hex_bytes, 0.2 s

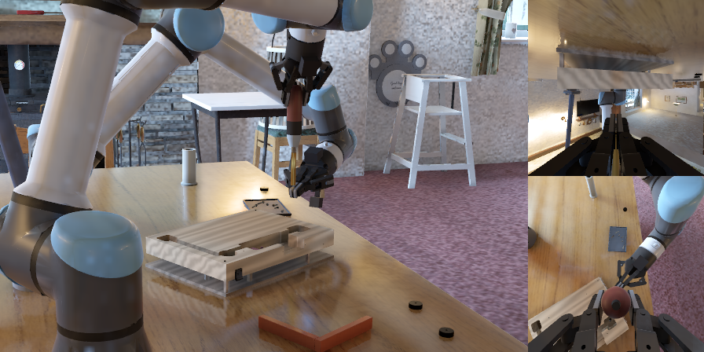R 71 201 1666, -11 88 45, 97 -1 25, 33. L 81 415 1695, -43 23 -87, 90 1 -44, 1. Camera 525, 0 22 98, 100 -2 0

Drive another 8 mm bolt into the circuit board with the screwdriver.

7EB81C82B800800800BB58008007FF800800800FFF
